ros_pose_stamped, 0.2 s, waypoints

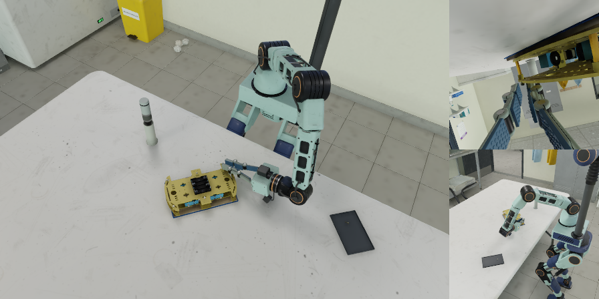R 420 43 822, -1 -98 -19, 100 -1 0, 12. Base. Camera 1087 396 1830, -55 -31 -77, -52 85 3
pose: {position: {x: 0.4198, y: 0.0430, z: 0.8216}, orientation: {x: 0.547, y: 0.544, z: -0.451, w: 0.449}}
gripper: {position: 0.0122}
base: {forward: 0.0000, left: 0.0000, turn_left: 0.000}

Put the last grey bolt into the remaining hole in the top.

pose: {position: {x: 0.4195, y: 0.0519, z: 0.8403}, orientation: {x: 0.547, y: 0.544, z: -0.451, w: 0.449}}
gripper: {position: 0.0222}
base: {forward: 0.0000, left: -0.0002, turn_left: 0.000}
